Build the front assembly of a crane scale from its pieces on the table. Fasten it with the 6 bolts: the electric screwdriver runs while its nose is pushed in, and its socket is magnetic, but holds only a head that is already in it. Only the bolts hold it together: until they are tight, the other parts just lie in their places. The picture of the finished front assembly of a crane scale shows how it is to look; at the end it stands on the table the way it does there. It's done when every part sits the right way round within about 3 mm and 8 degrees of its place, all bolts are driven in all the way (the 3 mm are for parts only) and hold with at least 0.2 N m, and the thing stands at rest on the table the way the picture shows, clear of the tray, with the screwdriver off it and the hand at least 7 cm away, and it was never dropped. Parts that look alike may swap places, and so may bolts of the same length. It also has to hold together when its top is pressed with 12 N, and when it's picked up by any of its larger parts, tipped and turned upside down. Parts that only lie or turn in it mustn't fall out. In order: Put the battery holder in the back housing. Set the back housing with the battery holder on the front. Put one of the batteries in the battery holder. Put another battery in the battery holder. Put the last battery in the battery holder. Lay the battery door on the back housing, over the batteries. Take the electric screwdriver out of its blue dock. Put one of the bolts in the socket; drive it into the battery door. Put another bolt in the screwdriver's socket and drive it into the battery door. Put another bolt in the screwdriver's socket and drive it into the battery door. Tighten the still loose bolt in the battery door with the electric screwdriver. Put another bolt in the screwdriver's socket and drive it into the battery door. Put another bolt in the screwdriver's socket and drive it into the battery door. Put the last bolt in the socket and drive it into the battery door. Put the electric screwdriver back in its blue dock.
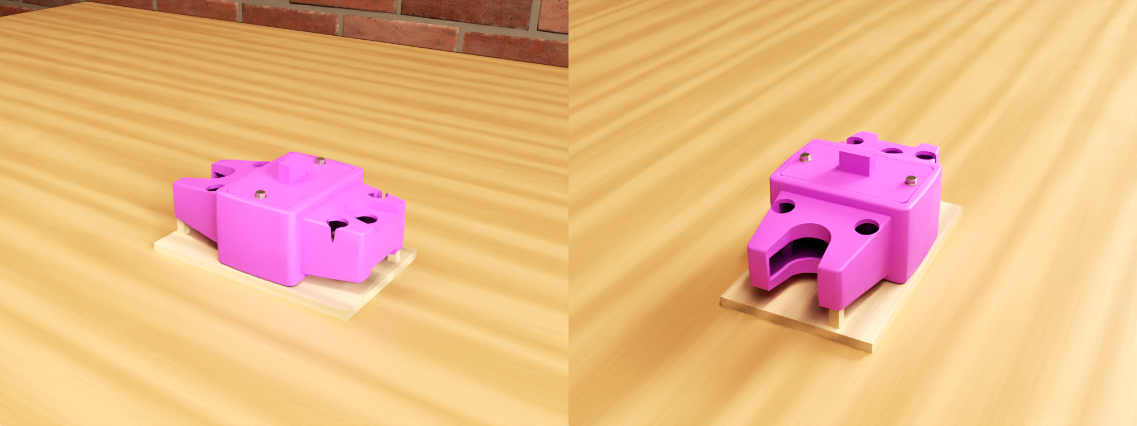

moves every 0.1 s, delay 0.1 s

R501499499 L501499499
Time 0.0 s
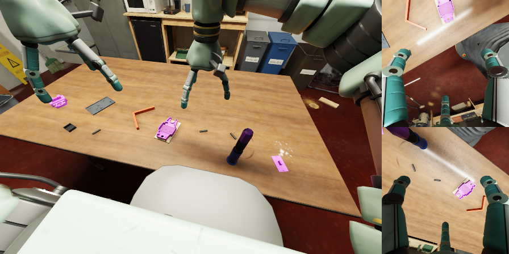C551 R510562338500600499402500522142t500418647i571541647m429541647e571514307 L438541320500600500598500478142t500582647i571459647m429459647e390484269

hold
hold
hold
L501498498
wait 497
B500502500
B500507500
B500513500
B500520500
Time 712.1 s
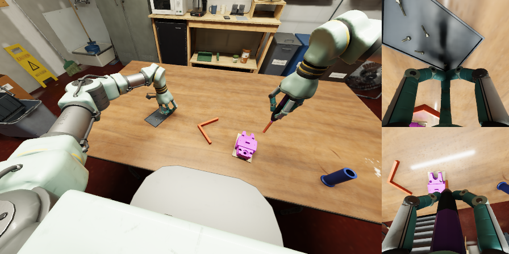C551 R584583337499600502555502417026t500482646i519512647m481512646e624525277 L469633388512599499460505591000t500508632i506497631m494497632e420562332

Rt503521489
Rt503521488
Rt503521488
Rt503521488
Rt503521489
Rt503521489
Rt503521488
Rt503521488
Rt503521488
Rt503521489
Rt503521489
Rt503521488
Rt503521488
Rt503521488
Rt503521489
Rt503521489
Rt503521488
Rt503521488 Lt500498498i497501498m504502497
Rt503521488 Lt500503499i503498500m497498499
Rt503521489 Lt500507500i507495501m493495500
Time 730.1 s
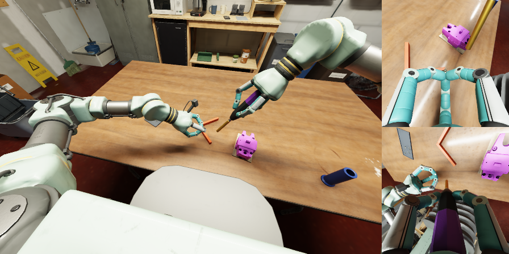C551 R544576331449586497557531424026t500482646i519513647m481512646e623538284 L516610334579561507546448428000t500509631i507496631m493496631e400570320

R498501498t503521489 L521504487515510496500
R498500499t503521489 L517506493508505497500
Rt503521489 L512505497
R499499498t503521488 L506503499
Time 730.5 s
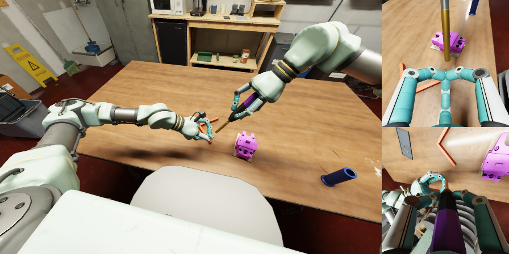C551 R543577330449586497557531424026t500482646i519513647m481512646e623539284 L524612329583555507531464412000t500509631i507496631m493496631e404575322

Rt503521488
R500498498t503521488
Rt503521489 L500499499
Rt503521489
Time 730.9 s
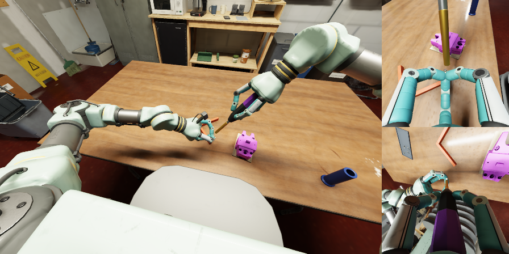C551 R543578330449586497557531424026t500482646i519513647m481512646e623539284 L525613329584554507531464412000t500509631i507496631m493496631e406576322

Rt503521489
R500498499t503521488
Rt503521488
Rt503521489
Rt503521489
Rt503521489
Rt503521488i461481470
Rt503521488
Rt503521489
Rt503521489
Rt503521489
Rt503521488
Rt503521488
Rt503521489
Rt503521489
Rt503521489
Rt503521488
Rt503521488
Rt503521488
Rt503521488
Rt503521488
Rt503521488
Rt503521489
Rt503521489
Rt503521488
Rt503521488
Rt503521488
Rt503521488
Rt503521488
Rt503521488
Rt503521489
Rt503521489
Rt503521488
Rt503521488
Rt503521488
Rt503521488
Rt503521488
Rt503521488
Rt503521488
Rt503521488
Rt503521489
Rt503521489
R500498499499501500500t503521488
R499499500495508500500t503521488
R498502502490518499500t503521488
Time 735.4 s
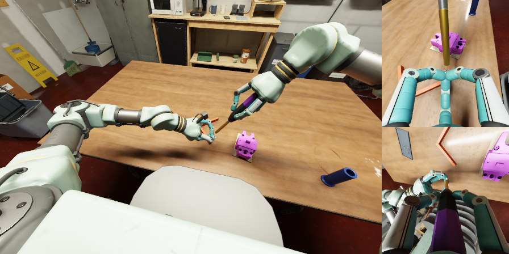C551 R543578330449586497556530423026t500482646i519512647m481512646e623539284 L525613330584554507531464412000t500509631i507496631m493496631e406577322

R498503502486525499500t503521488
R498504501484528499500t503521488
R499503499485527499500t503521488 L500498498
R499502499486525499500t503521488
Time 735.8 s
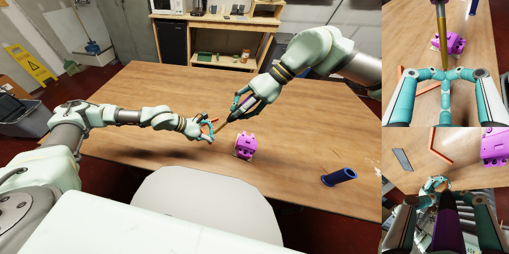C551 R542580331449586497529514405026t500482646i519512647m481512646e622540285 L525613330584554507531464412000t500509631i507496631m493496631e406577322

R499501499488521499500t503521488
R499500499490517499500t503521488
R499500498494511500500t503521488
R499499498498505500500t503521488
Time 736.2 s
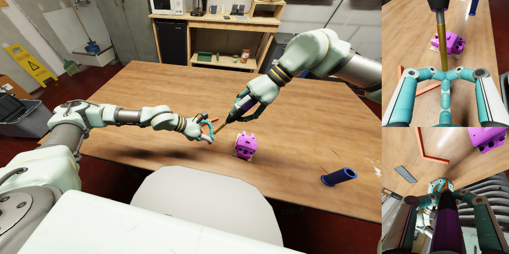C551 R542581331450587497504499400026t500482646i519512647m481512646e622541285 L525613329584554507531464412000t500509631i507496631m493496631e406576322

R499499498504493500500t503521488
R499498498510482500500t503521488 Lt500498499i497502498m503502498
R499498498515474501500t503521488 Lt500497499i496502498m504502498
R499498498517471501500t503521488 Lt500497498m505503497
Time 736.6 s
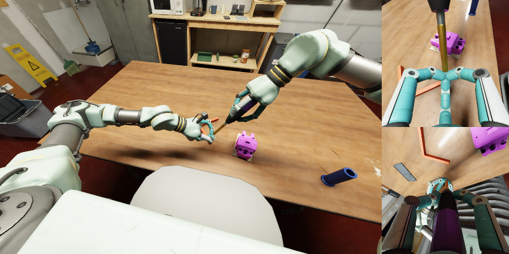C551 R541581331450586497520508402026t500482646i519512647m481512646e622541285 L525613329584554507531464412000t500508631i507496631m493496631e406577322

R499498497517470501500t503521488 Li496503497
R499498497517471501500t503521488 Lt500497498i496503498
R499498497516471501500t503521488 Lt500497499i497502498m503502498
R499498498516471501500t503521488
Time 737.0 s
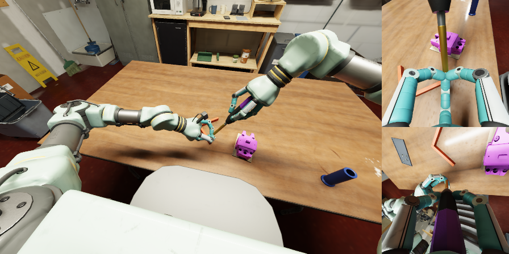C551 R541581331449586497550527417026t500482646i520512647m481512646e622541285 L525613329584554507531464412000t500508631i506496631m493496632e406577322

R499497498516471501500t503521488 Lt500497498
R500497498517471501500t503521488
R500497497517470501500t503521488 Lt500497498
R500497497517470501500t503521488
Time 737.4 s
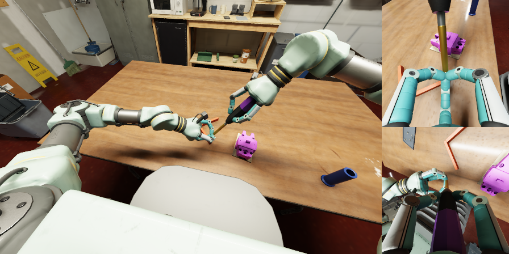C551 R541581331449586497575542449026t500482646i520513647m481512646e622541285 L525613329584554507531464412000t500508631i506496631m493496632e406576322

R500497497516470501500t503521488 Li497502498
R500498498515472501500t503521488
R500498499507485501500t503521489
R499498499498503500500t503521489
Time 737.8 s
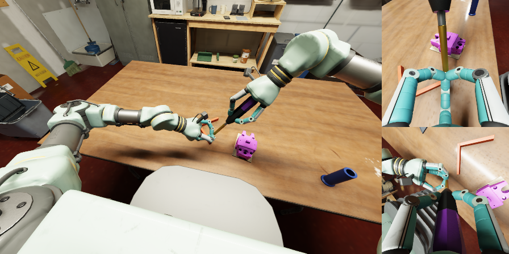C551 R541581330450586496586550488026t500482646i520513647m481512646e622541285 L525613329584554507531464412000t500508631i506496631m493496632e406577322

R499498499490518500500t503521488
R499498499486525499500t503521488e499498501
R500498500484527499500t503521489
R499498500483528499500t503521489
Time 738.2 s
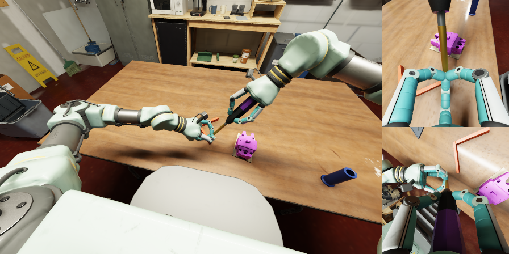C551 R541581330449586497581546464026t500482646i520513647m482512646e622542285 L525613329584554507531464412000t500508631i506496631m493496632e406577322

R499499500483528499500t503521488 L500499499
R499499499484528499500t503521488
R500499499484528499500t503521488
R501498499484528500500t503521488
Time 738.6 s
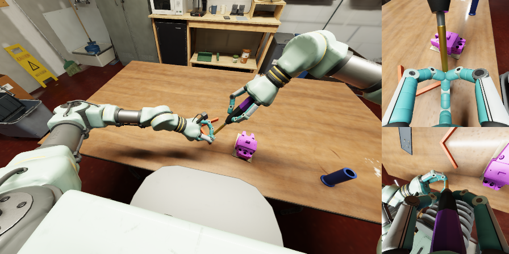C551 R541581331450586497562534429026t500482646i520512647m482512646e622541285 L525613329584555507531464412000t500508631i506496631m493496632e406577322

R500499499485525500500t503521488
R500499499487522500500t503521488
R499499499491515499500t503521488
R500498500494509500500t503521488i461481470 Lt500496497
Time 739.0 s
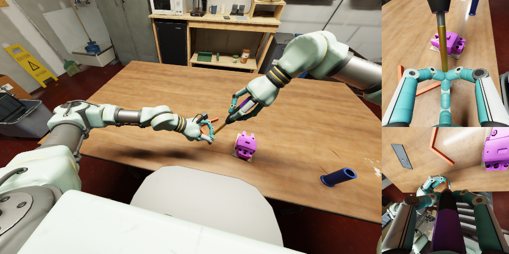C551 R541582331449586497536519409026t500482646i520512647m482512646e622542285 L525613329584555507531464412000t500508631i506496631m493496632e406577322

R500497500497504500500t503521488 Lm503502499
R501496499t503521488 Lm503502498
Rt503521488
R501497498t503521488
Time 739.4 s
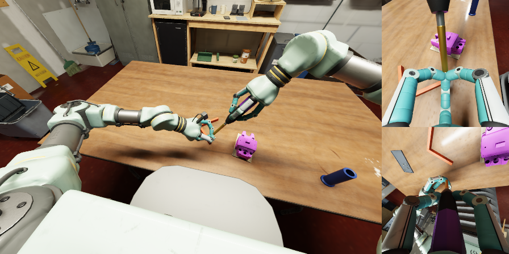C551 R541581331450586497531515406026t500482646i520512647m482512646e622542285 L525613329584554507531464412000t500508631i506496632m493496632e406577322

R501497499t503521488 Li497502499m504502498
Rt503521488
Rt503521488
Rt503521488 Lm504502497
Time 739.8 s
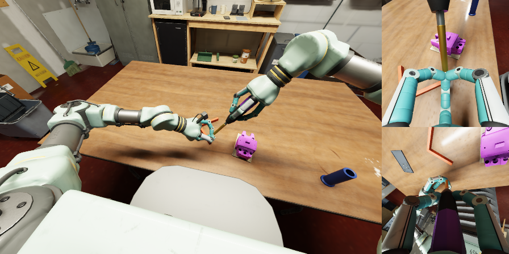C551 R542581331449586497531515406026t500482646i520512647m482512646e622542285 L525613329584554507531464412000t500508631i506496632m493496632e406577322

Rt503521488
Rt503521488
Rt503521488
Rt503521488
Rt503521488 Li498502499
Rt503521488
Rt503521488
Rt503521488
Rt503521488
Rt503521488
Rt503521488
Rt503521488
Rt503521488
Rt503521488
Rt503521488
Rt503521488
Rt503521488
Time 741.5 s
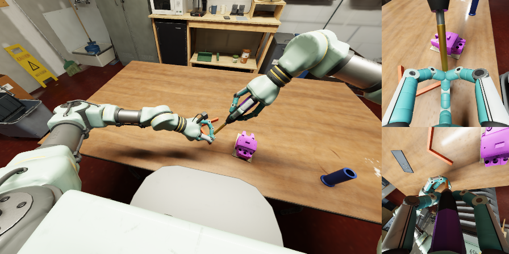C551 R542581332449586497531515406026t500482646i520512647m482512646e622541285 L525613329584554507531464412000t500508631i506496632m493496632e406577322

Rt503521488
Rt503521488
Rt503521488
Rt503521488
Rt503521488m534485476
Rt503521488
Rt503521488
Rt503521488
Rt503521488
Rt503521488
Rt503521488
Rt503521488
Rt503521488
Rt503521488
Rt503521488
Rt503521488
Rt503521488
Rt503521488
Rt503521488
Rt503521488
Rt503521488
Rt503521488
Rt503521488
Rt503521488
Rt503521488
Rt503521488
Rt503521488
Rt503521488
Rt503521488
Rt503521488
Rt503521488
Rt503521488
Rt503521488
Rt503521488
Rt503521488
Rt503521488
Rt503521488
Rt503521488
Rt503521488
Rt503521488
Rt503521488
Rt503521488
Rt503521488
Rt503521488
Rt503521488
Rt503521488
Rt503521488
Rt503521488
Rt503521488
Rt503521488
Rt503521488
Rt503521488
Rt503521488
Rt503521488
Rt503521488
Rt503521488
Rt503521488
Rt503521488
Rt503521488
Rt503521488
Rt503521488
Rt503521488
Rt503521488
Rt503521488
Rt503521488
Rt503521488
Rt503521488
Rt503521488
Rt503521488
Rt503521488
Rt503522488i460481469 L500500499t500497498i499501500m503502498
Rt503522488 Lt500499499m501501499
Rt503521488 Lt500501500i501500500m499500500
Rt503521488 Lt500502500i502499500m498499500
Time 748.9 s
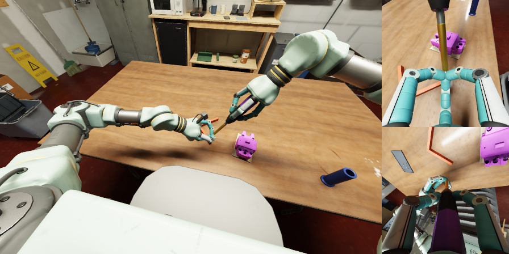C551 R542581332449586497531515406026t500482646i520512647m482512646e622541285 L525613330584554507531464412000t500508632i506496632m493497632e406577322

Rt503521488 Lt500503500i503498500m497498500
Rt503521488 Lt500504500i504497500m497498500
Rt503522488 Li503498500m497498500
Rt503521488 Lm497498500
